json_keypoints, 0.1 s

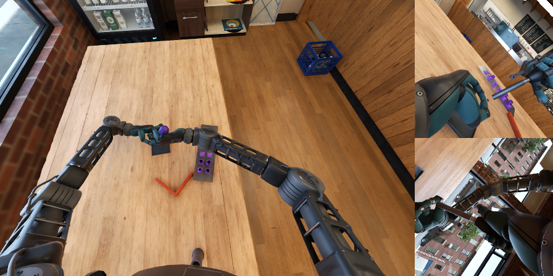R 472 259 220, 56 82 14, -83 55 13, 0, tips 66 95 79, 21 30 72, 5 27 64, -12 29 63. L 456 285 66, -62 -75 -24, -78 59 19, 0, tips 19 -39 106, 20 -51 108, 7 -45 63, -11 -43 56. Base. Head 7 66. Camera 219 7 710, 41 5 -91, 12 -99 0
{"right": {"points": [404.9, 160.7, 202.7, 480.5, 253.1, 218.5, 463.9, 264.1, 221.0], "thumb": [66.3, 95.0, 78.8], "index": [21.0, 30.0, 72.2], "middle": [4.9, 27.4, 64.4], "ring": [-11.7, 29.2, 62.9]}, "left": {"points": [530.6, 374.6, 95.2, 448.4, 290.9, 68.2, 464.1, 279.1, 64.3], "thumb": [18.6, -38.6, 106.2], "index": [19.8, -51.1, 107.6], "middle": [6.8, -44.7, 62.6], "ring": [-10.7, -42.9, 55.7]}, "base": [0.0, 0.0, 0.000], "head": [0.122, 1.144]}

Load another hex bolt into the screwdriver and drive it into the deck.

{"right": {"points": [405.4, 164.8, 197.1, 481.0, 257.2, 212.4, 464.5, 268.2, 214.9], "thumb": [64.4, 95.7, 79.4], "index": [21.2, 30.0, 67.2], "middle": [4.9, 30.1, 60.4], "ring": [-11.6, 32.3, 57.9]}, "left": {"points": [532.7, 372.1, 97.6, 449.1, 290.3, 68.8, 464.6, 278.1, 65.4], "thumb": [18.7, -42.6, 104.2], "index": [20.4, -46.3, 104.5], "middle": [6.8, -44.6, 62.9], "ring": [-10.8, -42.9, 55.6]}, "base": [0.0, -0.1, 0.000]}
